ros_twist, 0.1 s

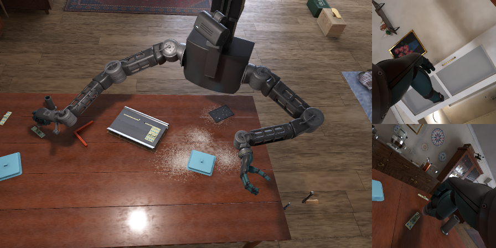R 570 -793 153, 0 -52 -85, 3 -85 52, 25, tips 15 28 123, 22 66 125, 4 71 124, -12 65 122. L 577 390 352, 42 91 0, -91 42 0, 75, tips 15 -2 125, 21 -92 126, 4 -92 125, -12 -92 122. Base. Camera 1176 179 1419, -58 -15 -80, -35 93 8

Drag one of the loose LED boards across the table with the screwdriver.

right_twist: {linear: {x: 0.021, y: 0.070, z: 0.007}, angular: {x: 0.10, y: 0.03, z: 0.00}}
right_gripper: {position: 0.011}
right_thumb: {thumb_x: 0.000, thumb_y: 0.000, thumb_z: 0.000}
right_index: {index_x: 0.000, index_y: 0.000, index_z: 0.000}
right_middle: {middle_x: 0.000, middle_y: 0.000, middle_z: 0.000}
right_ring: {ring_x: 0.000, ring_y: 0.000, ring_z: 0.000}
left_twist: {linear: {x: 0.000, y: 0.000, z: 0.000}, angular: {x: 0.00, y: 0.00, z: 0.00}}
left_gripper: {position: 0.075}
left_thumb: {thumb_x: 0.000, thumb_y: 0.000, thumb_z: 0.000}
left_index: {index_x: 0.000, index_y: 0.000, index_z: 0.000}
left_middle: {middle_x: 0.000, middle_y: 0.000, middle_z: 0.000}
left_ring: {ring_x: 0.000, ring_y: 0.000, ring_z: 0.000}
cmd_vel: {linear: {x: 0.000, y: 0.000}, angular: {z: 0.00}}
